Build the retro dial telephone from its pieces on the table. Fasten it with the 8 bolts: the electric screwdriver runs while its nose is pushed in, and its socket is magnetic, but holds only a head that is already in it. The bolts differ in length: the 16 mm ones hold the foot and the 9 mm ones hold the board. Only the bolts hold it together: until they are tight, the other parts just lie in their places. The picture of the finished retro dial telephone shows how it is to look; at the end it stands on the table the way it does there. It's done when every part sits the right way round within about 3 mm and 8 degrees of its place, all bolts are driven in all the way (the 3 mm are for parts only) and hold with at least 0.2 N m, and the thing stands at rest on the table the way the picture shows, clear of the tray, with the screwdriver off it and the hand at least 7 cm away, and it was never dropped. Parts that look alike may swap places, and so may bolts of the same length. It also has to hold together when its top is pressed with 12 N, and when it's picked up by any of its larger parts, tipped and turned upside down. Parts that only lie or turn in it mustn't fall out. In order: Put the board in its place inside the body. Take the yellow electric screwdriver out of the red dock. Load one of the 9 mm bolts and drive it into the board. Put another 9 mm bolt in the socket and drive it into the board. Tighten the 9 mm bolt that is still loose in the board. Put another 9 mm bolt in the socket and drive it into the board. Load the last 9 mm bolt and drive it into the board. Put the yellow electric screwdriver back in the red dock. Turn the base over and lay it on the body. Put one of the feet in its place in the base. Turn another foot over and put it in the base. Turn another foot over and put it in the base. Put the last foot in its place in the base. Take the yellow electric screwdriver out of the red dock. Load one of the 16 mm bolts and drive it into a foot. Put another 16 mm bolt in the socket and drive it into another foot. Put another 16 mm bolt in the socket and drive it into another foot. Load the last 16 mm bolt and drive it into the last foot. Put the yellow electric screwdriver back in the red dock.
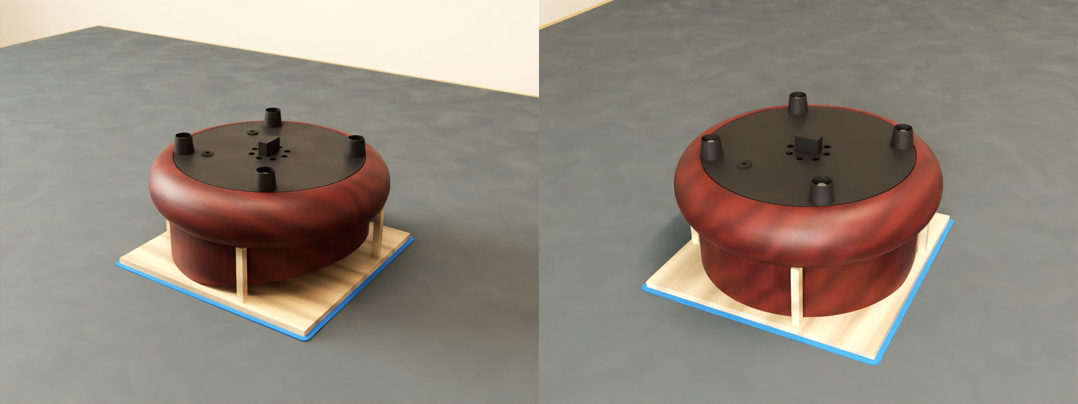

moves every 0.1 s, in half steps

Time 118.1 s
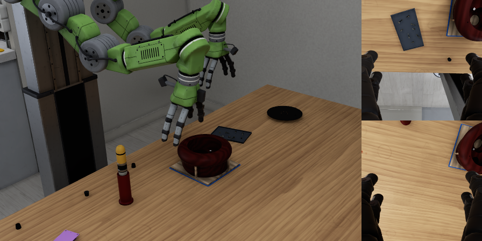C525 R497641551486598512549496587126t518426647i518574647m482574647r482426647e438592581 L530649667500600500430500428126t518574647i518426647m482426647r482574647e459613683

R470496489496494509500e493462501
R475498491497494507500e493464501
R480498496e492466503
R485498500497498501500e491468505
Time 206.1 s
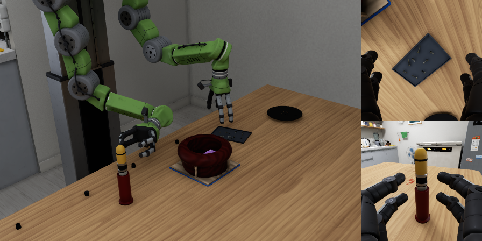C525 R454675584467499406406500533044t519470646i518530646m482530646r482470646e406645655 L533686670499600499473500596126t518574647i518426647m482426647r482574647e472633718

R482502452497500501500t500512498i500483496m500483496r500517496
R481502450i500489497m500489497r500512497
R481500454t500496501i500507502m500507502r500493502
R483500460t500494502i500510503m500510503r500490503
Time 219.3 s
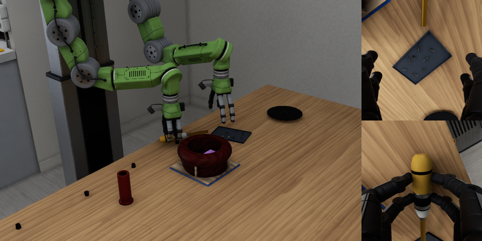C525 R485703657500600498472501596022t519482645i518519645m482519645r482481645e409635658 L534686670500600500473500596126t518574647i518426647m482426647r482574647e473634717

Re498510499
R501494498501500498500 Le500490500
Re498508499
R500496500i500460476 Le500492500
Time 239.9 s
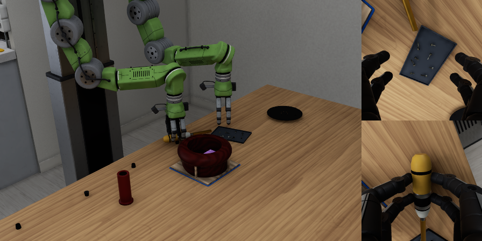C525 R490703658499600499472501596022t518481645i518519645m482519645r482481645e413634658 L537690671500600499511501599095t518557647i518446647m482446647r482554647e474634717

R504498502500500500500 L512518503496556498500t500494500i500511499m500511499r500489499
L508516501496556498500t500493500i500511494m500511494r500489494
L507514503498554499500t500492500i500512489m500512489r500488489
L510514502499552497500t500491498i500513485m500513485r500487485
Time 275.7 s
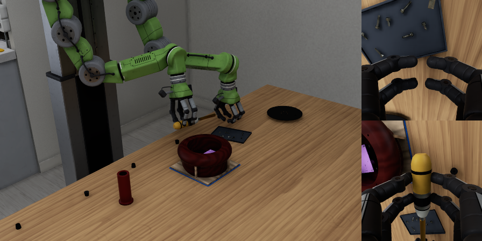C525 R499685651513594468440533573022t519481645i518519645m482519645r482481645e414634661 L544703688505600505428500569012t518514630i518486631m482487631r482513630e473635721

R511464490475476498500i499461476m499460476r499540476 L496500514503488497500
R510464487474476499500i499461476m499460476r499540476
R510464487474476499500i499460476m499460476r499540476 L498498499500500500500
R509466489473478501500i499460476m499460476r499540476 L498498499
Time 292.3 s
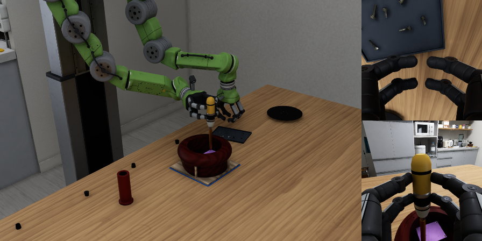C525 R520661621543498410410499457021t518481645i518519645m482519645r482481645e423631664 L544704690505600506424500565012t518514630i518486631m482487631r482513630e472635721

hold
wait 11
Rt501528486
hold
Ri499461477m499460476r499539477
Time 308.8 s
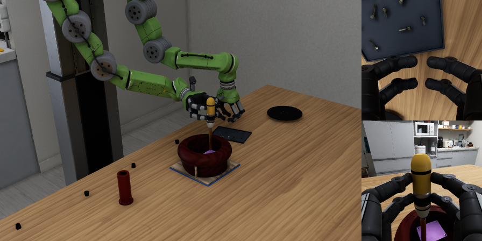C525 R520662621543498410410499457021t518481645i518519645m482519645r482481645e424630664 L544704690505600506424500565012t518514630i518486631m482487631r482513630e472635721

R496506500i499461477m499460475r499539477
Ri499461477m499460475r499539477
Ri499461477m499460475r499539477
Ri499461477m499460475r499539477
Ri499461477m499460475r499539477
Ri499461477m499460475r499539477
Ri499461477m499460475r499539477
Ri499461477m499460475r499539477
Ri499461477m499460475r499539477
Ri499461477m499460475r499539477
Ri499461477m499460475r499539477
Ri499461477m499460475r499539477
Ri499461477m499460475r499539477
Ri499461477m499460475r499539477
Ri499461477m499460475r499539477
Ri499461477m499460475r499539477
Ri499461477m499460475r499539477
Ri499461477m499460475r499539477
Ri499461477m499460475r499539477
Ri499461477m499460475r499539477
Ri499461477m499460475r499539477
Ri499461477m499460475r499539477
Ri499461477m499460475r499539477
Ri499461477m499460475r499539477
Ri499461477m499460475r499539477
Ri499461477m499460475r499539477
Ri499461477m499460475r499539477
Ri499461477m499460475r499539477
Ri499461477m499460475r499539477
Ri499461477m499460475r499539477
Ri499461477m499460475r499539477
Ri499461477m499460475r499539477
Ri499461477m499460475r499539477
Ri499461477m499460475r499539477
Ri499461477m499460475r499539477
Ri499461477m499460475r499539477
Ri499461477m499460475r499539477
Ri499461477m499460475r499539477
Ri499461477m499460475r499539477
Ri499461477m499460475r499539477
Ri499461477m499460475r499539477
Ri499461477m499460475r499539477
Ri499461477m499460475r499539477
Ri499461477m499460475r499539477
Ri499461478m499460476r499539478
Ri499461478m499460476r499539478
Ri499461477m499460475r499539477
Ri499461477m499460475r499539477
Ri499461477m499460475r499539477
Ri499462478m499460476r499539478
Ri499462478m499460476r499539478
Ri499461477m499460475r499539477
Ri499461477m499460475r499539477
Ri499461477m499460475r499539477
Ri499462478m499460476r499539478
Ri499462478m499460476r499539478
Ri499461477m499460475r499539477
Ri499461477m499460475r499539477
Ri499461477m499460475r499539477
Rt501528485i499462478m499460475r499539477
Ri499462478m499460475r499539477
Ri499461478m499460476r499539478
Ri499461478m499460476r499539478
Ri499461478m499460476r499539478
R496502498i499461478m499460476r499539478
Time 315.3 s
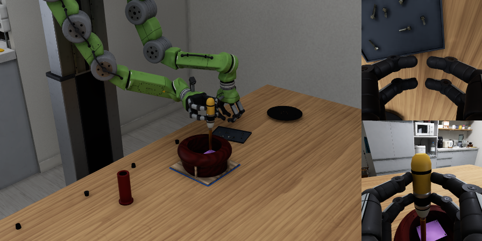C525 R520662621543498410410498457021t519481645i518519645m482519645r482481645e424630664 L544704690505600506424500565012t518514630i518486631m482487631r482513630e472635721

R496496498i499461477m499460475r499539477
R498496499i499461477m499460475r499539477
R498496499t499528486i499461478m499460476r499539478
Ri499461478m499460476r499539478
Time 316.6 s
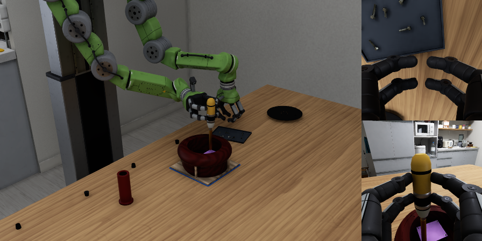C525 R520662621543498410410499457021t518481645i518519645m482519645r482482645e425630664 L544704690505600506424500565012t518514630i518486631m482487631r482513630e472635721

R496504500i499461478m499459476r499538478
Ri499461478m499459476r499538478
Ri499461477m499460475r499538477
Ri499461477m499460475r499538477
Ri499461477m499460475r499538477
Ri499461478m499460476r499538478
Ri499461478m499460476r499538478
Ri499461478m499460476r499538478
Ri499461478m499459475r499538478
Ri499461478m499459475r499538478
Ri499461478m499459475r499538478
Ri499461477m499460475r499538477
Ri499461477m499460475r499538477
Ri499461478m499460475r499538478
Ri499461478m499460475r499538478
Ri499461478m499459475r499538478
Ri499461478m499459476r499538478
Ri499461478m499460475r499538478
Ri499461478m499459475r499538478
Ri499461478m499459475r499538478
Ri499461478m499460475r499538478
Ri499461478m499460475r499538478
Ri499461478m499460475r499538478
Ri499461478m499459475r499538478
Ri499461478m499459475r499538478
Ri499461478m499459475r499538478
Rt501528486i499461478m499460475r499538478
Ri499461478m499460475r499538478
Ri499461478m499459475r499538478
Ri499461477m499459475r499538478
Ri499461477m499460475r499538478
Ri499461477m499460475r499538478
Ri499461477m499460475r499538478
Ri499461477m499460475r499538478
Ri499461477m499460475r499538478
Ri499461477m499460475r499538478
Ri499461477m499460475r499538478
Ri499461477m499460475r499538478
Ri499461477m499460475r499538478
Ri499461477m499460475r499538478
Ri499461477m499460475r499538478
Ri499461477m499460475r499538478
Ri499461477m499460475r499538478
Rt499528486i499461477m499460475r499538478
Ri499461477m499460475r499538478
Ri499461477m499460475r499538478
Rt500528486i499461477m499459475r499538478
Ri499461478m499459475r499538478
Ri499461478m499459475r499538478
Ri499461477m499459475r499538478
Ri499461477m499459475r499538478
Ri499461477m499459475r499538478
Ri499461478m499459475r499538478
Ri499461478m499459475r499538478
Ri499461477m499459475r499538478
Ri499461477m499459475r499538478
Ri499461477m499459475r499538478
Ri499461477m499459475r499538478
Ri499461477m499459475r499538478
Ri499461477m499459475r499538478
Ri499461477m499459475r499538478
Ri499461477m499459475r499538478
Ri499461477m499459475r499538478
R496508498i499461477m499459475r499538478
R496512498i499461477m499459475r499538478
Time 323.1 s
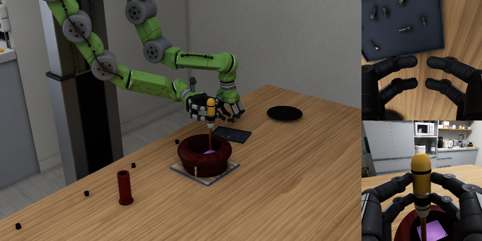C525 R520662621543498410410499457021t519481645i518519645m482519645r482482645e425630664 L544704690505600506424500565012t518514630i518486631m482487631r482513630e472635721

R496512498i499461477m499459475r499538478
R496512498i499461477m499459475r499538478
Ri499461477m499459475r499538478
Ri499461477m499459475r499538478
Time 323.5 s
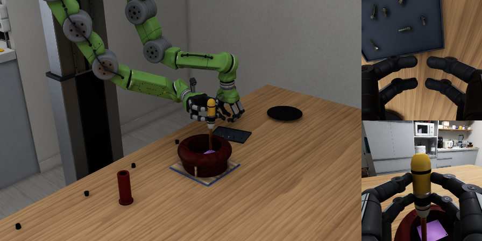C525 R521663621543497410410498457021t519481645i518519645m482519645r482482645e426629665 L544704690505600506424500565012t518514630i518486631m482487631r482513630e472635721

Ri499461477m499459475r499538478
Ri499461477m499459475r499538478
Ri499461477m499459475r499538478
Ri499461477m499459475r499538478
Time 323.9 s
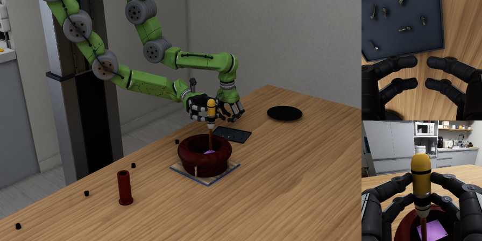C525 R520663621543498410410498457021t519481645i518519645m482519645r482482645e426630664 L544704690505600506424500565012t518514630i518486631m482487631r482513630e472635721

Ri499461477m499459475r499538478
Ri499461477m499459475r499538478
Ri499461477m499459475r499538478
Ri499461477m499459475r499538478
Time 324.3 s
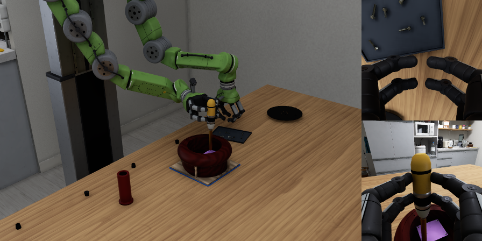C525 R520663621543498410410498457021t519481645i518519645m482519645r482482645e426630664 L544704690505600506424500565012t518514630i518486631m482487631r482513630e472635721

Ri499461477m499459475r499538478
Ri499461477m499459475r499538478
Ri499461478m499459475r499538479
Ri499461478m499459475r499538479
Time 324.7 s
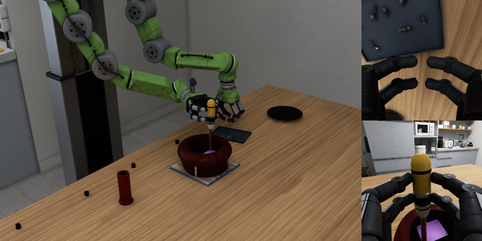C525 R520663621543498410410498457021t519481645i518519645m482519645r482482645e426630664 L544704690505600506424500565012t518514630i518486631m482487631r482513630e472635721

Ri499461477m499459475r499538478
R496504498i499461477m499459475r499538478
R496498500i499461477m499459475r499538478
R496496500i499461477m499459475r499538478
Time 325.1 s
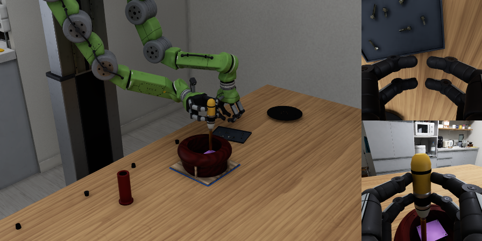C525 R520663621543498410410498457021t519481645i518519645m482519645r482482645e425630664 L544704690505600506424500565012t518514630i518486631m482487631r482513630e472635721

Ri499461477m499459475r499538478
Ri499461477m499459475r499538478
Ri499461477m499459475r499538478
Ri499461477m499459475r499538478
Ri499461477m499459475r499538478
Ri499461477m499459475r499538478
Ri499461477m499459475r499538478
Ri499461477m499459475r499538478
Ri499461477m499459475r499538478
Ri499461477m499459475r499538478
Ri499461477m499459475r499538478
Ri499461477m499459475r499538478
Ri499461477m499459475r499538478
Ri499461477m499459475r499538478
Ri499461477m499459475r499538478
Ri499461477m499459475r499538478
Ri499461477m499459475r499538478
Ri499461477m499459475r499538478
Ri499461477m499459475r499538478
Ri499461477m499459475r499538478
Ri499461477m499459475r499538479
Ri499461477m499459475r499538479
Ri499461477m499459475r499538479
Ri499461477m499459475r499538478
Ri499461477m499459475r499538478
Ri499461477m499459475r499538479
Ri499461477m499459475r499538479
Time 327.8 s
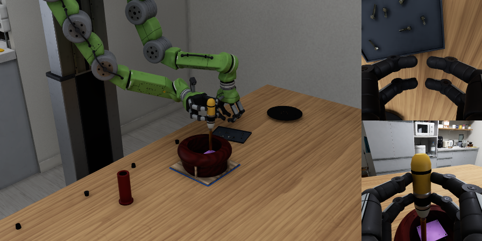C525 R520663621543498410410498457021t519481645i518519645m482519645r482482645e425630664 L544704690505600506424500565012t518514630i518486631m482487631r482513630e472635721

Ri499461477m499459475r499538479
Ri499461477m499459475r499538479
Ri499461477m499459475r499538479
Ri499461477m499459475r499538479
Ri499461477m499459475r499538479
Ri499461477m499459475r499538479
Ri499461477m499459475r499538479
Ri499461477m499459475r499538479
Ri499461477m499459475r499538479
Ri499461477m499459475r499538479
Ri499461477m499459475r499538479
Ri499461477m499459475r499538479
Ri499461477m499459475r499538479
Ri499461477m499459475r499538479
Ri499461477m499459475r499538479
Ri499461477m499459475r499538479
Ri499461477m499459475r499538479
Ri499461477m499459475r499538479
Ri499461477m499459475r499538479
Ri499461477m499459475r499538479
Ri499461477m499459475r499538479
Ri499461477m499459475r499538479
Ri499461477m499459475r499538479
Ri499461477m499459475r499538479
Ri499461477m499459475r499538479
Ri499461477m499459475r499538479
Ri499461477m499459475r499538479
Ri499461477m499459475r499538479
Ri499461477m499459475r499538479
Ri499461477m499459475r499538479
Ri499461477m499459475r499538479
Ri499461477m499459475r499538479
Ri499461477m499459475r499538479
Ri499461477m499459475r499538479
Ri499461477m499459475r499538479
Ri499461477m499459475r499538479
Ri499461477m499459475r499538479
Ri499461477m499459475r499538479
Ri499461477m499459475r499538479
Ri499461477m499459475r499538479
Ri499461477m499459475r499538479
Ri499461477m499459475r499538479
Ri499461477m499459475r499538479
Ri499461477m499459475r499538479
Ri499461477m499459475r499538479
Ri499461477m499459475r499538479
Ri499461477m499459475r499538479
Ri499461477m499459475r499538479
Ri499461477m499459475r499538479
Ri499461477m499459475r499538479
Ri499461477m499459475r499538479
Ri499461477m499459475r499538479
Ri499461477m499459475r499538479
Ri499461477m499459475r499538479
Ri499461477m499459475r499538479
Ri499461477m499459475r499538479
Ri499461477m499459475r499538479
Ri499461477m499459475r499538479
Ri499461477m499459475r499538479
Ri499461477m499459475r499538479
Ri499461477m499459475r499538479
Ri499461477m499459475r499538479
Ri499461477m499459475r499538479
Ri499461477m499459475r499538479
Ri499461477m499459475r499538479
Ri499461477m499459475r499538479
Ri499461477m499459475r499538479
Ri499461477m499459475r499538479
R496500500i499461477m499459475r499538479
R496498500i499461477m499459475r499538479
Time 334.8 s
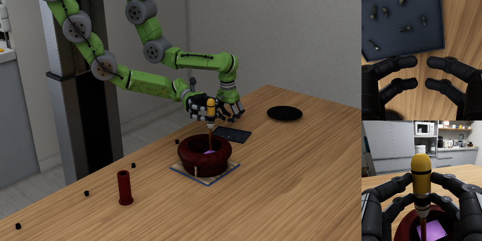C525 R520662621543498410410498457021t519481645i518519645m482519645r482481645e425630664 L544704690505600506424500565012t518514630i518486631m482487631r482513630e472635721

R496492500i499461477m499459475r499538479
R497484501i499461477m499460475r499538479
R499470502i499461477m499460475r499538478
R499458502i499461477m499460475r499538478
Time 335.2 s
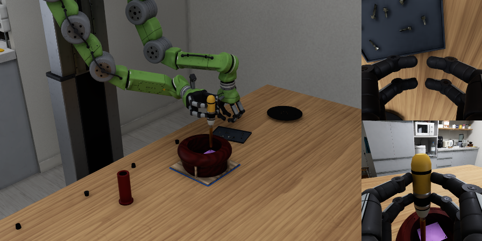C525 R520658621543499410410499457021t518481645i518519645m482519645r482481645e423631664 L544704690505600506424500565012t518514630i518486631m482487631r482513630e472635721

R497452501i499461477m499460475r499538478
R497444501501500498500i499461477m499460475r499538478
R493446506506500496500i499461477m499460475r499538478
R489454510511500494500i499461477m499460475r499538478
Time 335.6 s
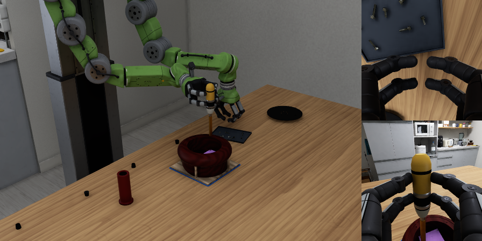C525 R520648622543501410410502457021t518481645i518519645m482519645r482481645e419632663 L544704690505600506424500565012t518514630i518486631m482487631r482513630e472635721

R481470518517502492500i499461477m499460475r499538478
R474486524525504489500i499461477m499460475r499538478
R472500525530504487500i499461477m499460475r499538478
R469512526533506486500i499461477m499460475r499538478
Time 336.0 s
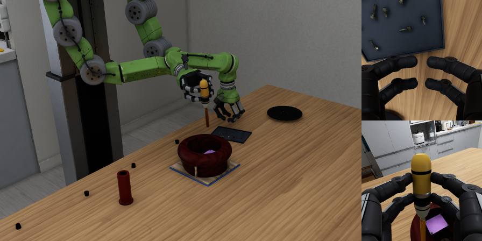C525 R515646627542516411410518460021t518481645i518519645m482519645r482481645e414634664 L544704690505600506424500565012t518514630i518486631m482487631r482513630e472635721

R469518526533508486500i499461477m499460475r499538478 L489500491
R470520524533508486500i499461477m499460475r499538478 L474506475
R470524519534508487500i499461477m499460475r499538478 L465508467
R471524520534510487500i499461477m499460475r499538478 L461510465
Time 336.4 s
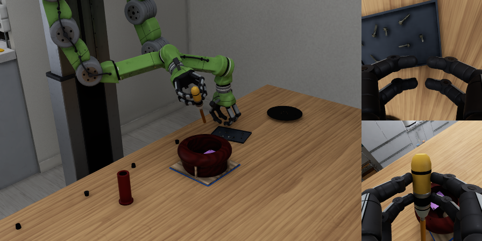C525 R508652632540534415411536473021t518481645i518519645m482519645r482481645e410635664 L539705684505600506424500565012t518514630i518486631m482487631r482513630e470635721

R471524520534512489500i499461477m499460475r499538478 L471506472
R471526520534514489500i499461477m499460475r499538478 L486502487
R471530520534514489500i499461477m499460475r499538478
R473530521531514490500i499461477m499460475r499538478 L497500501
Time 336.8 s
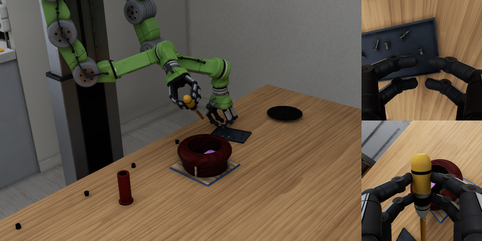C525 R502659637536552422413548492021t518481645i518519645m482519645r482481645e407635663 L536706682505600506424500565012t518514630i518486631m482487631r482513630e469635721

R473530521531516490500i499461477m499460475r499538478
R472530518533518491500i499461477m499460475r499538478
R473530516532518492500i499461477m499460475r499538478
R471530516532520492500i499461477m499460475r499538478
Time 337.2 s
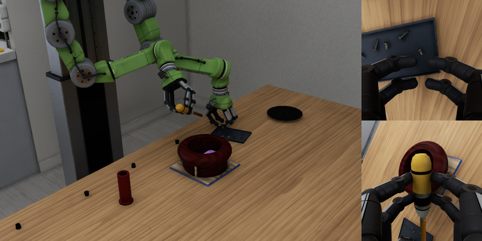C525 R497667642531567432417554515021t518481645i518519645m482519645r482481645e405635662 L536706682505600506424500565012t518514630i518486631m482487631r482513630e469635721

R470528517531520494500i499461477m499460475r499538478
R471528516529520493500i499461477m499460475r499538478
R472530514529522493500i499461477m499460475r499538478
R472532514530522496500i499461477m499460475r499538478
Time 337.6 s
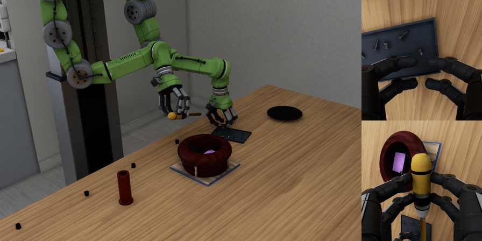C525 R491675645524580444424551540021t518482645i518519645m482519645r482481645e402636661 L536706682505600506424500565012t518514630i518486631m482487631r482513630e469635721

R472532514529522498500i499461477m499460475r499538478
R473532512529524498500i499461477m499460475r499538478
R475532511527526499500i499461477m499460475r499538478
R475534511527526499500i499461477m499460475r499538478
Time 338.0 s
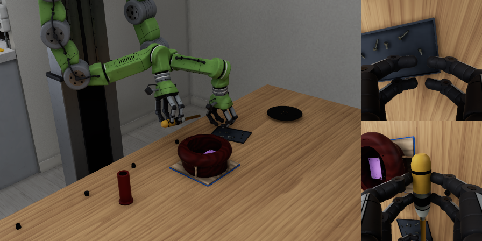C525 R485683648516590459435541564021t519482645i518519645m482519645r482481645e400636660 L536706682505600506424500565012t518514630i518486631m482487631r482513630e469635721

R477534512528524501500i499461477m499460475r499538478
R478534510528526501500i499461477m499460475r499538478
R478534510525526502500i499461477m499460475r499538478
R476536509524526504500i499461477m499460475r499538478
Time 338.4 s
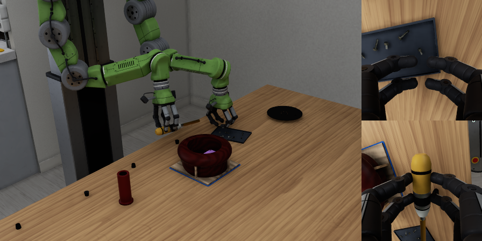C525 R480691651508596475449526582021t519482645i518519645m482519645r482481645e399636659 L536706682505600506424500565012t518514630i518486631m482487631r482513630e469635721

R479538508524528504500i499461477m499460475r499538478
R482538507524528504500i499461477m499460475r499538478
R484534506524526506500i499461477m499460475r499538478
R487530505519522506500i499461477m499460475r499538478
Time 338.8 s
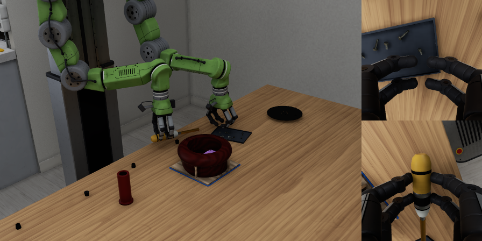C525 R477700653500600492467508594021t519482645i518519645m482519645r482481645e399636658 L536706682505600506424500565012t518514630i518486631m482487631r482513630e469635721

R489524506515518505500i499461477m499460475r499539478
R489516504510512502500i499461477m499460475r499539478
R493506501504506502500i499461477m499460475r499539478
R496502500502502501500i499461477m499460475r499539478
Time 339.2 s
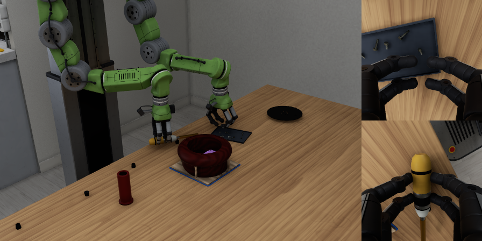C525 R475704654498600498474501597021t519482645i518519645m482519645r482481645e399636657 L536706682505600506424500565012t518514630i518486631m482487631r482513630e469635721

Ri499461477m499460475r499539478
Ri499461477m499460475r499539478
Ri499461477m499460475r499539478
Ri499461477m499460475r499539478
Ri499461477m499460475r499539478
Ri499461477m499460475r499539478
Ri499461477m499460475r499539478
Ri499461477m499460475r499539478
Ri499461477m499460475r499539478
Ri499461477m499460475r499539478
Ri499461477m499460475r499539478
Ri499461477m499460475r499539478
Ri499461477m499460475r499539478
Ri499461477m499460475r499539478
Ri499461477m499460475r499539478
Ri499461477m499460475r499539478
Ri499461477m499460475r499539478
Ri499461477m499460475r499539478
Ri499461477m499460475r499539478
Ri499461477m499460475r499539478
Ri499461477m499460475r499539478
Ri499461477m499460475r499539478
Ri499461477m499460475r499539478
Ri499461477m499460475r499539478
Ri499461477m499460475r499539478
Ri499461477m499460475r499539478
Ri499461477m499460475r499539478
Ri499461477m499460475r499539478
Ri499461477m499460475r499539478
Ri499461477m499460475r499539478
Ri499461477m499460475r499539478
Ri499461477m499460475r499539478
Ri499461477m499460475r499539478
Ri499461477m499460475r499539478
Ri499461477m499460475r499539478
Ri499461477m499460475r499539478
Ri499461477m499460475r499539478
Ri499461477m499460475r499539478
Ri499461477m499460475r499539478
Ri499461477m499460475r499539478
Ri499461477m499460475r499539478
Ri499461477m499460475r499539478
Ri499461477m499460475r499539478
Ri499461477m499460475r499539478
Ri499461476m499460475r499539477
Ri499461476m499460475r499539477
Ri499461477m499460475r499539478
Ri499461477m499460475r499539478
R502498496i499461477m499460475r499539477
R507498485501498498500i499461477m499460475r499539477
